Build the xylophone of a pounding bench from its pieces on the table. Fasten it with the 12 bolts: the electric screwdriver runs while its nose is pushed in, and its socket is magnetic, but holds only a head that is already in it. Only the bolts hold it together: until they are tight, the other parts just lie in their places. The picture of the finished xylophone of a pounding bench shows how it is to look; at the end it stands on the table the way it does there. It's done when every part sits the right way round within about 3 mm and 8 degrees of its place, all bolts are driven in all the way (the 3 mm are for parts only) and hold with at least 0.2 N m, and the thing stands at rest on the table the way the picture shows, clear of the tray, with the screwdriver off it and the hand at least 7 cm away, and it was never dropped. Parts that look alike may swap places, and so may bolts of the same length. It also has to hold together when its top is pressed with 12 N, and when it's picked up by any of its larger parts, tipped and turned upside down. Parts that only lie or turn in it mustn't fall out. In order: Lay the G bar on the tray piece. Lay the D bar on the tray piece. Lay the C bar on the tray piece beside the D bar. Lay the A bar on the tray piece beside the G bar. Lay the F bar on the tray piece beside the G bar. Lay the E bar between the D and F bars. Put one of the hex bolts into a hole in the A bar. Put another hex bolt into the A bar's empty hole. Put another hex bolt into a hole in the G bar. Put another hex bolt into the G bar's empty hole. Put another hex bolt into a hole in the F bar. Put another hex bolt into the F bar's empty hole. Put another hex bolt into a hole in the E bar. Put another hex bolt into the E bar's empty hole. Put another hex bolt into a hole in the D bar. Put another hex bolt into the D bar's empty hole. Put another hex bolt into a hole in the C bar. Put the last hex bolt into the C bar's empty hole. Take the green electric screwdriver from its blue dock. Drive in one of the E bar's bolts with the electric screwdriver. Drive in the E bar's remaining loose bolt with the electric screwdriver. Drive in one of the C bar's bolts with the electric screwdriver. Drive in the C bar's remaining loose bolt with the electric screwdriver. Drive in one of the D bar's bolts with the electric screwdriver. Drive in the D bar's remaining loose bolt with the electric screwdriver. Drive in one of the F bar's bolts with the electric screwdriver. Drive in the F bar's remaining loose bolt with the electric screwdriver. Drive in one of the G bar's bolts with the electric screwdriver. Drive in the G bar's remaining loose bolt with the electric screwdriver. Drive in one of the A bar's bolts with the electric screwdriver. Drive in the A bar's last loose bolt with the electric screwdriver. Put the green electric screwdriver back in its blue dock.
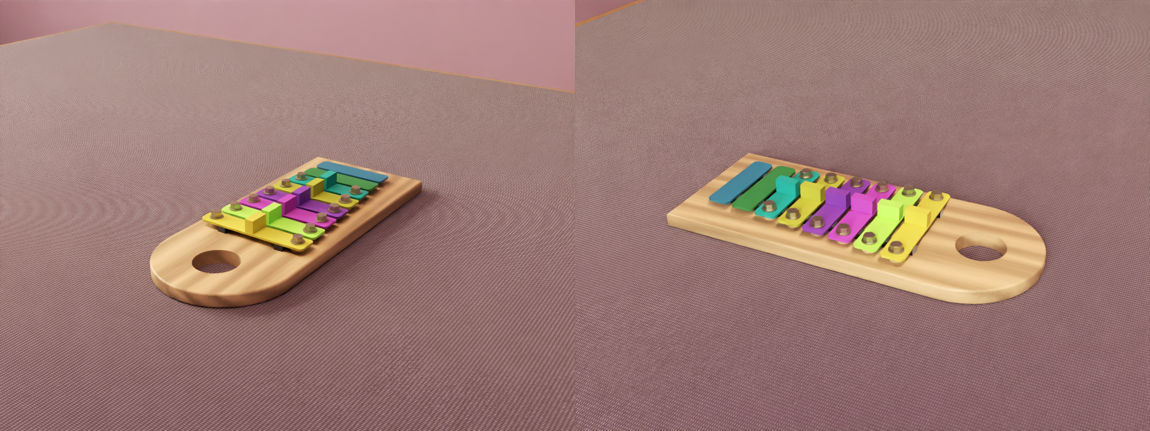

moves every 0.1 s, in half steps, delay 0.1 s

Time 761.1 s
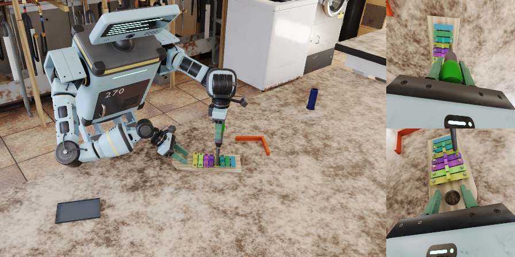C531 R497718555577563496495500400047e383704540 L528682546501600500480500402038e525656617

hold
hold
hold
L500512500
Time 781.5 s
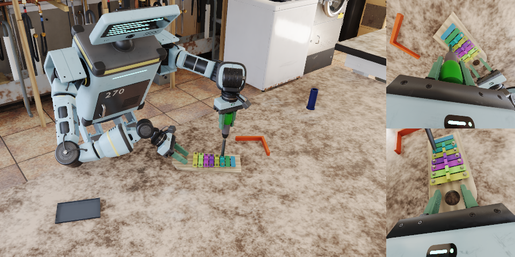C531 R497718555577563496495500400047e383704540 L535680560499600502413500451037e537654631

L495512507
L500514502
L502514498
hold
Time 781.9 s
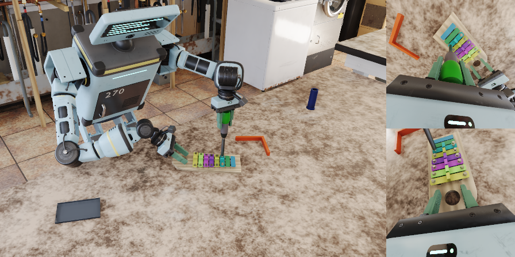C531 R497718555577563496495500400048e383704540 L534681561501600499413500452037e538655633

hold
L500512498
hold
hold
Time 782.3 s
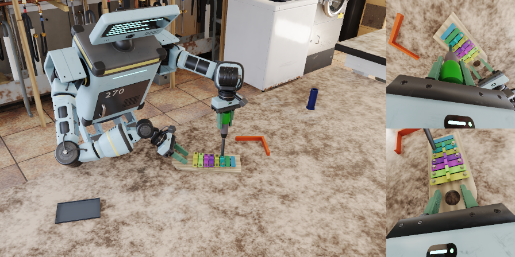C531 R497718555577563496495500400047e383704540 L534681561501600499413500452037e538655633

hold
L500512498
hold
hold
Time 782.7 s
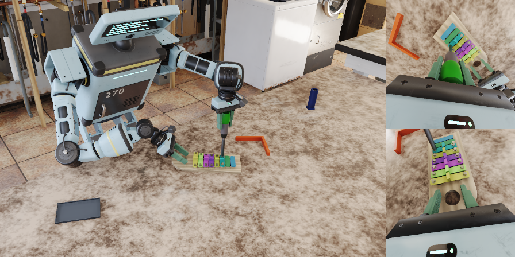C531 R497718555577563496495500400047e383704540 L534681561501600499413500451037e538655633

L500512498
hold
hold
L502512498
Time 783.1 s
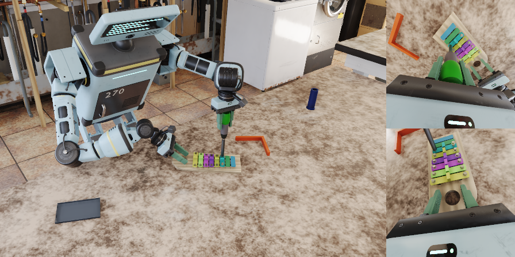C531 R497718555577563496495500400047e383704540 L534682561501600499413500451037e538655633

hold
L500512500
L500512500
hold
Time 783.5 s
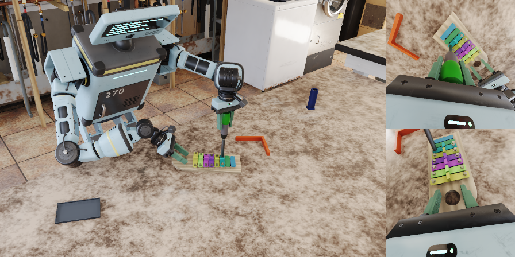C531 R497718555577563496495500400047e383704540 L534682561501600499413500452037e538656633

L502512498
hold
L500512498
L500512498
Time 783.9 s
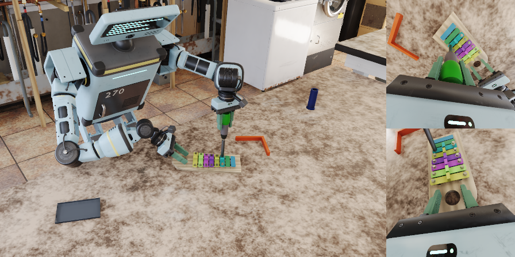C531 R497718555577563496495500400047e383704540 L534682561501600499413500452037e538656633

hold
hold
hold
hold
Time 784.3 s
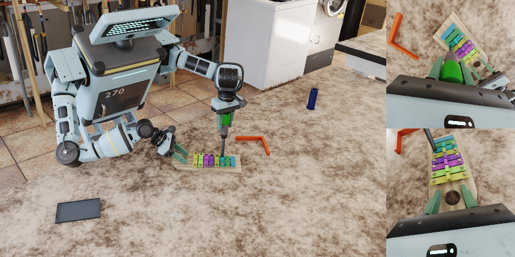C531 R497718555577563496495500400047e383704540 L534682561501600499413500451037e538656633

Le491530492
hold
hold
hold
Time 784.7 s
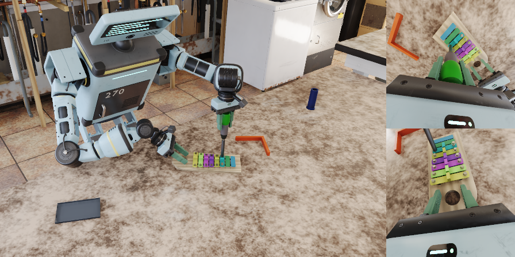C531 R497718555577563496495500400048e383704539 L534682561501600499413500451037e537659631

L502510498
L502504498e503496505
L502496498
L500488498e504482503
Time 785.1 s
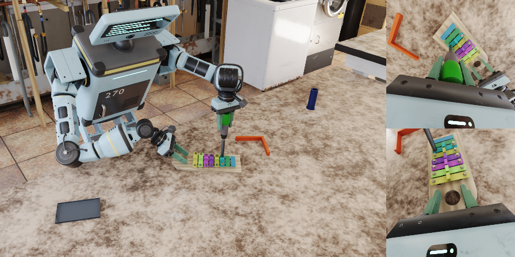C531 R497718555577563496495500400048e383705539 L534682561500600499413500451037e537658632

L501482496
L501474492e499470496
L499476482e494464489
L498486467e488462478
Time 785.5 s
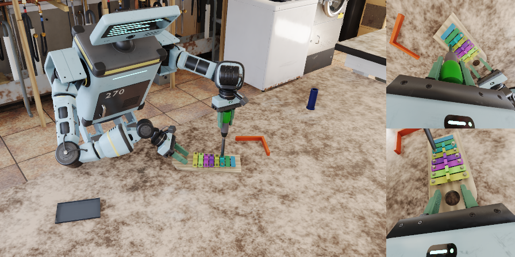C531 R497718555577563496495500400047e383704540 L535678560500600500413500451037e537652631

L500496453e479464468
L501498445e470464460
L501498447e466464462
L502500456
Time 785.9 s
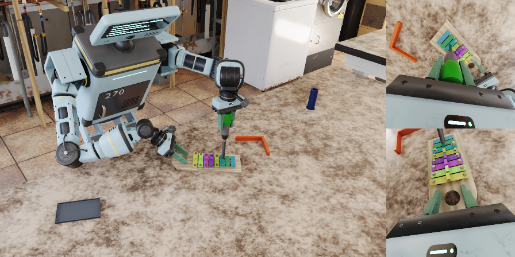C531 R497718555577563496495500400048e383704539 L535677550500600500413500451037e531644622

L502500468498498500500
L501502484
hold
hold
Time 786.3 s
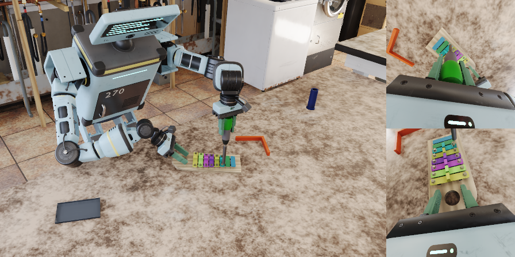C531 R497718555577563496495500400047e383704540 L535678544500600499413500451037e527643619

hold
L500498500
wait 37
L500498500502502498500
L494500499505510497500
L488502498505520495500
